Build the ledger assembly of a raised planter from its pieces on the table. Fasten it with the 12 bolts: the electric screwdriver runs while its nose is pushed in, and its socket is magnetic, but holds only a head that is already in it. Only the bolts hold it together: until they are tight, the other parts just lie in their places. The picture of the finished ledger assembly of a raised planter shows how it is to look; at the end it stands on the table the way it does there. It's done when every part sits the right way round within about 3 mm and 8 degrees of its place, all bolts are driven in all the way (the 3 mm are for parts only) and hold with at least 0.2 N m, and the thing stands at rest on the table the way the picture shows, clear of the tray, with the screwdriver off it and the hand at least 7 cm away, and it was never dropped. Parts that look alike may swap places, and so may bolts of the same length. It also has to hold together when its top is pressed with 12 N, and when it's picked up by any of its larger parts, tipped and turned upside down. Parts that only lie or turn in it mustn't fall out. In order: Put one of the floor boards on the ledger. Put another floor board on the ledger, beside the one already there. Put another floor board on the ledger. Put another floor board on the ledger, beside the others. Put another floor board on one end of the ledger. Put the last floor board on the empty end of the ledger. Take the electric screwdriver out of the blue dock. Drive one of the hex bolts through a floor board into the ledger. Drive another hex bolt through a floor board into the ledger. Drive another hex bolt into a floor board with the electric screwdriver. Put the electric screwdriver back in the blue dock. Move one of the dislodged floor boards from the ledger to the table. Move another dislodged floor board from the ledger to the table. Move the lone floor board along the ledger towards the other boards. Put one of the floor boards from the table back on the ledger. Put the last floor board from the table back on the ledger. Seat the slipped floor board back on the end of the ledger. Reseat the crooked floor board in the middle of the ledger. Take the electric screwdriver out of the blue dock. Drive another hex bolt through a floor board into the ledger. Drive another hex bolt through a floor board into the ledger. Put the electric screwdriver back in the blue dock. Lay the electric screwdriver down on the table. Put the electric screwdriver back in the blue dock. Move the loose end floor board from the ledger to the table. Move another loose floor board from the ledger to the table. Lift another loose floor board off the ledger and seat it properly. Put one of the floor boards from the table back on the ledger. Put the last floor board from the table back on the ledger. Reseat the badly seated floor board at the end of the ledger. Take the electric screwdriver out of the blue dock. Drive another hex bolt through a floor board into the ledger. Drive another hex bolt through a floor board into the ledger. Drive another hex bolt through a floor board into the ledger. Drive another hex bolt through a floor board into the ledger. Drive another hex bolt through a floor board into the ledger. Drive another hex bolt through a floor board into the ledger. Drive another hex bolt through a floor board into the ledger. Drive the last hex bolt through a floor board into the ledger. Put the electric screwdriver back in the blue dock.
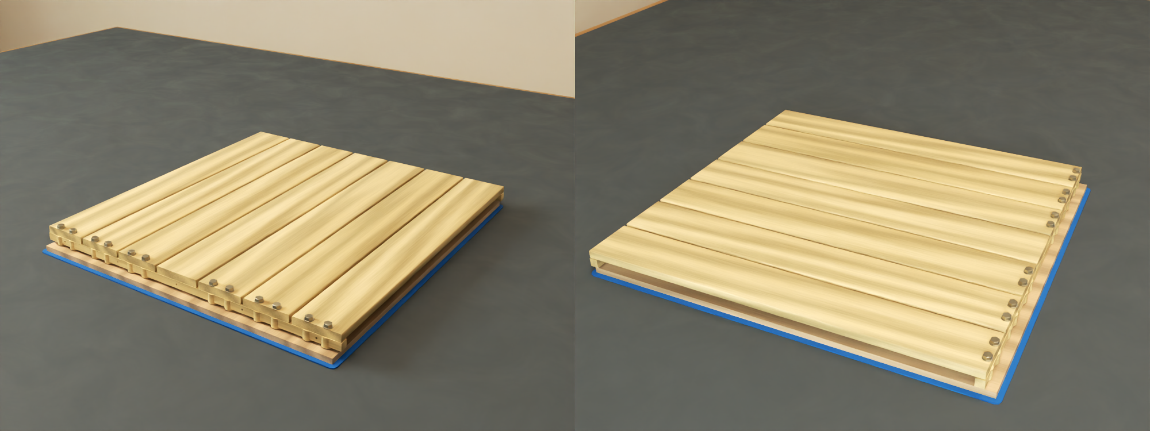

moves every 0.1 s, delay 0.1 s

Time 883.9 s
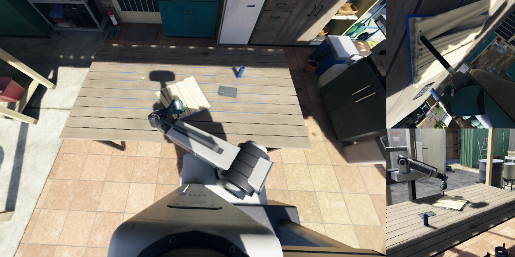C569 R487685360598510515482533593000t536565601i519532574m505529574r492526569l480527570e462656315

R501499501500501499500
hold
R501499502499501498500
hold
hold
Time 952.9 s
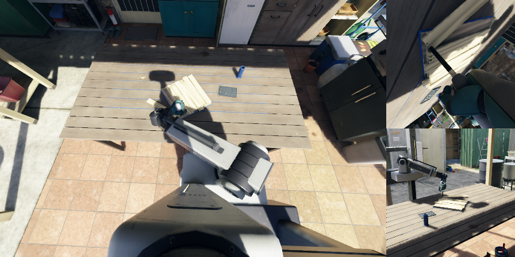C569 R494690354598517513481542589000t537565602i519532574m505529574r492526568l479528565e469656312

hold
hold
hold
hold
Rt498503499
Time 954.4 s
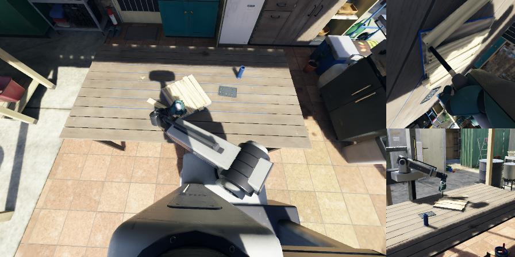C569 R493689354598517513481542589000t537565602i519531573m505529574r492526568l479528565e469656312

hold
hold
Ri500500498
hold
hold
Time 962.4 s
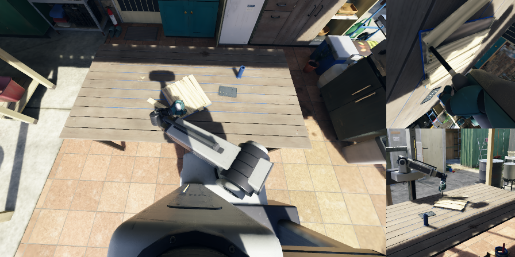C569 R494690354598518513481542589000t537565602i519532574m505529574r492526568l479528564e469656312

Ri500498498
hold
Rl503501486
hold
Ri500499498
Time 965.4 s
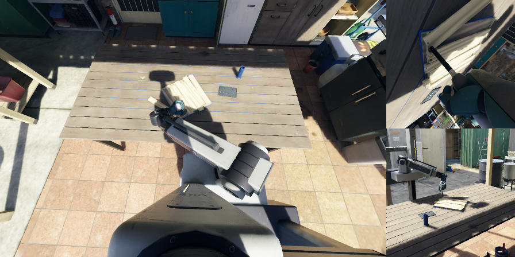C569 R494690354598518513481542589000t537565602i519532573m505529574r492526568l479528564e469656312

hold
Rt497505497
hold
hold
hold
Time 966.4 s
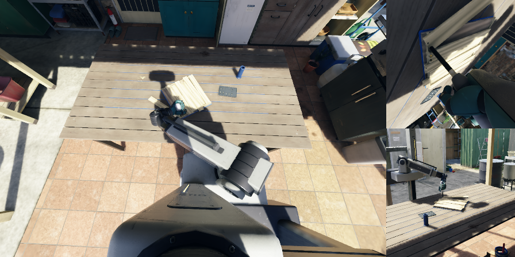C569 R494690354598518513481542589000t537565602i519531574m505529574r492526568l479528564e469656312

hold
Ri501499498
Rt498504497
Rl503501486
hold
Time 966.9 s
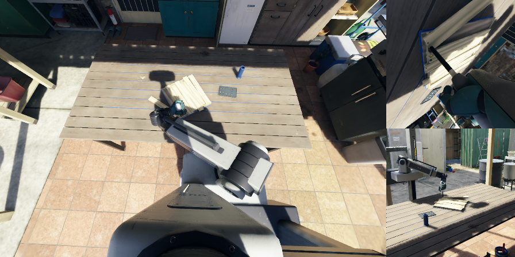C569 R494690354598518513481542589000t537565601i519531574m505529574r492526568l479528564e469656312

hold
Ri500500498
hold
hold
hold
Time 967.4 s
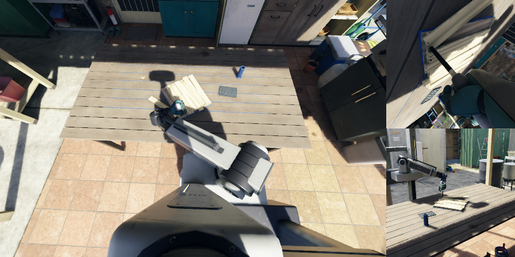C569 R494690354598518513481542589000t537565601i519531573m505529574r492526568l479528564e469656312

hold
Rt497504498
R501500502500500500500
R501500504499500500500
R502500505498500501500
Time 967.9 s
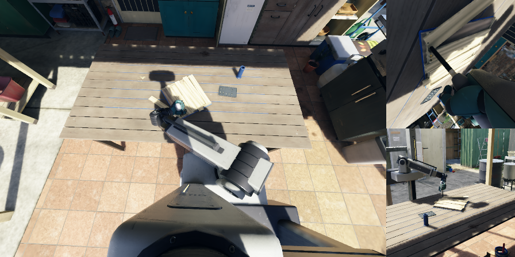C569 R494690354598518512481544588000t537565601i519532574m505529574r492526568l479528564e469655313

R502500505497500501500
R502500504
hold
hold
R501499501501500500500
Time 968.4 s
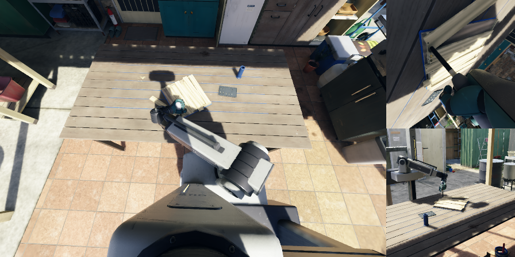C569 R494690356597519512480547586000t537565601i519532574m505529574r492526568l479528564e470654314

Ri501499498
hold
hold
hold
hold
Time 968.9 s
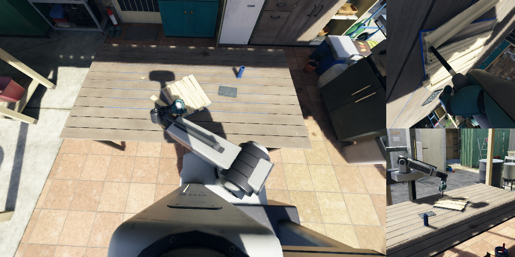C569 R494690356597519512480547586000t537565601i519532574m505529574r492526568l479528564e470654314

R501500502
R501501501
R501502501
R501503501
R501504501
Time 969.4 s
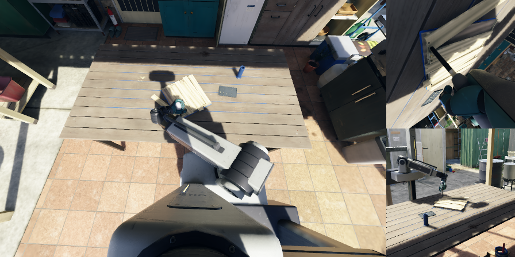C569 R490687359597519512480547586000t537565601i519532574m505529574r492526568l479528564e465651317

R501504501
R501504501
Ri500499497
hold
hold
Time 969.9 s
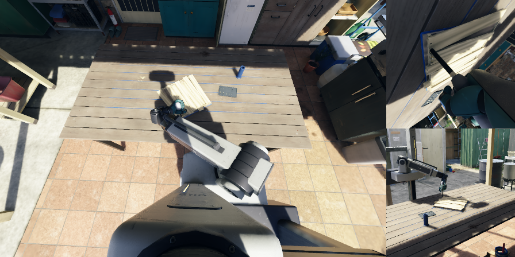C569 R493691356598518512481548585000t536564602i519531574m505529574r491526568l479528564e469655315

Rt498506497
hold
Rr501502485
hold
Rt498507496
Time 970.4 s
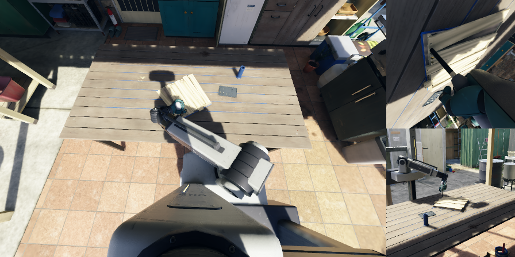C569 R494691356597519511481549585000t536564602i519531573m505529574r491526568l479528564e470654315

Rl504500486
Rr501502485
hold
hold
Ri501500498r502502485
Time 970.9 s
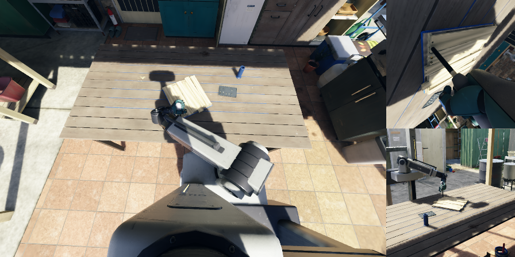C569 R490688359597521513478547586000t537565602i519531573m505529574r491526568l479528564e466651317

hold
Rl505500487
hold
hold
hold
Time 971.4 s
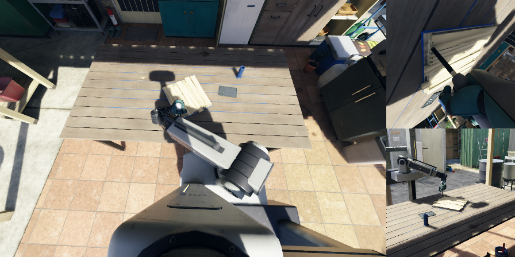C569 R489688359597520513479547586000t537565602i519532573m505529574r492526568l479528564e466652317

hold
Ri500499498l504500488
hold
hold
R502500502t497507496
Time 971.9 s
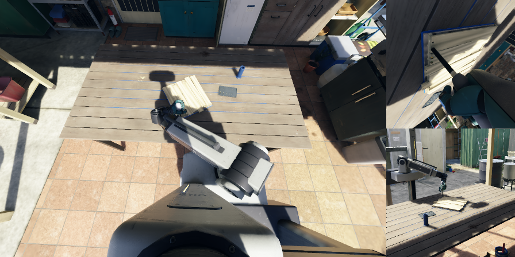C569 R489688359597520512479547586000t537565602i519532573m505529574r492526568l479528564e466651317

R502498502r501501485l504501488
R502497503
R502497503
hold
hold
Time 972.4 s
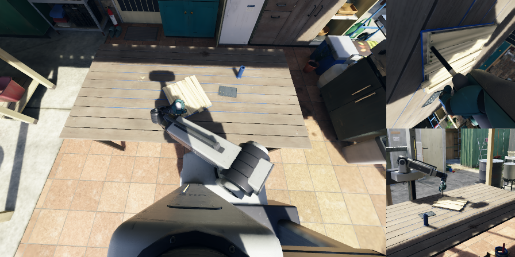C569 R494690356597520512479548585000t537565602i519532573m505529574r492526568l480528564e470654314

Rr500501485
hold
Rl503501489
Ri500498498
Rr500501486
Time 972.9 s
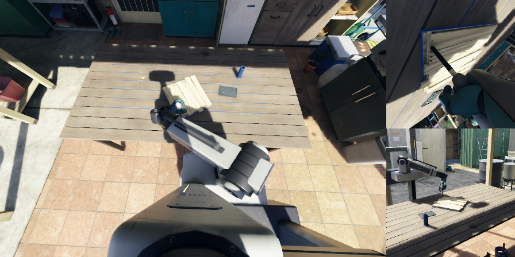C569 R494690356597519513480548586000t537566602i519532573m505529574r492526568l479528564e470654314

hold
hold
hold
hold
Rt497506497
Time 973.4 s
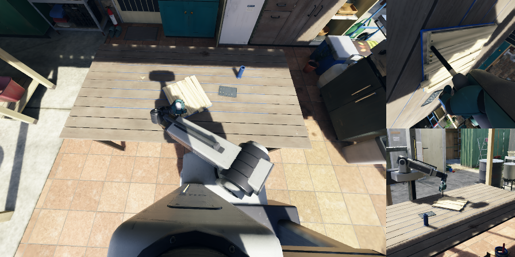C569 R494690356597519513480547586000t537565602i519531574m505529574r492526568l479528564e470654314

Ri501499498l503500489
hold
hold
Ri500500498
hold
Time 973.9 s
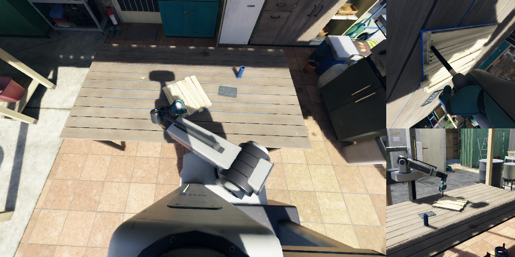C569 R494690356597519513480547586000t537565602i519531574m505529574r492526568l479528564e470654314

hold
hold
hold
hold
hold
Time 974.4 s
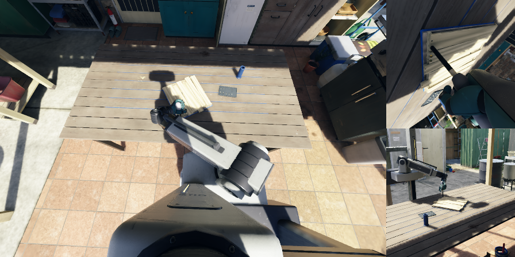C569 R494690356597519512480547586000t537565602i519532573m505529574r492526568l479528564e470654314

hold
hold
hold
hold
Rt497506496
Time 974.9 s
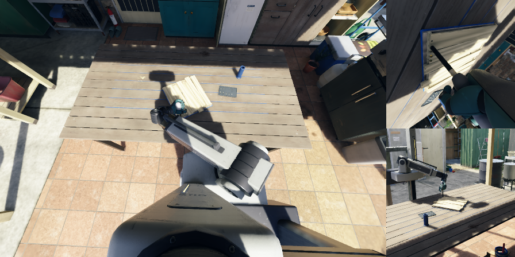C569 R494690356597519513480547586000t537565602i519532573m505529574r492526568l479528564e470654314

hold
hold
Rr501501486
hold
hold
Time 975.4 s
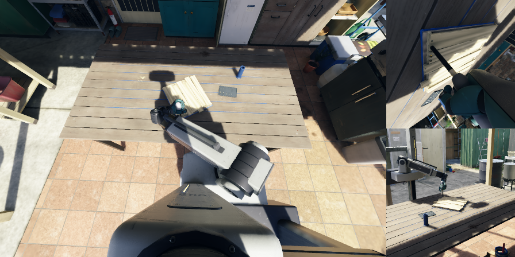C569 R494690356597519513480547586000t537566601i519532573m505529574r492526568l479528564e470654314

hold
Rt497505497
hold
hold
Rt497505498
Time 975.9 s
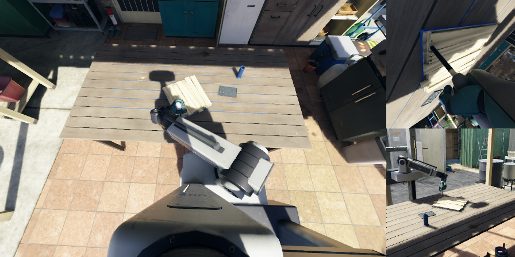C569 R494690356597519512480547586000t537566601i519532573m505529574r492526568l479528564e470654314

hold
hold
hold
hold
Ri500499499r500501486
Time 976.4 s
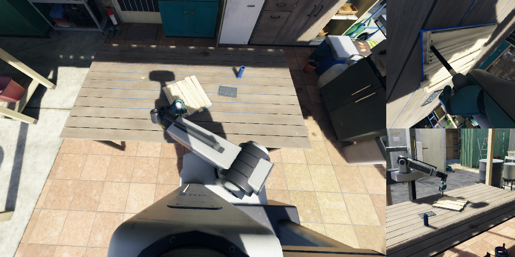C569 R494690356597519513480547586000t537565602i519532573m505529574r492526568l479528564e470654314

hold
hold
R502500502l504500490
R502501501
R502503501
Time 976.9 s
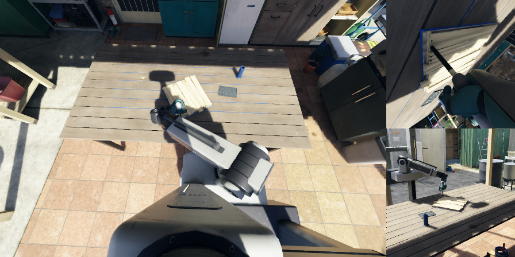C569 R494690356597519513480547586000t537565602i519531574m505529574r491526568l479528564e470654314

R501504502
R501504502
R501505501
Rt497506496r501501486
Ri501499498
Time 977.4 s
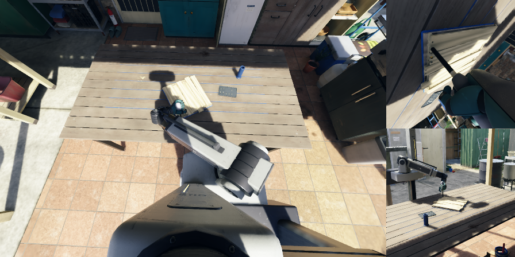C569 R489688359597520513479547586000t537565602i519531574m505529574r491526568l479528564e465652317

Rt497507496
hold
hold
Rr502501486
hold
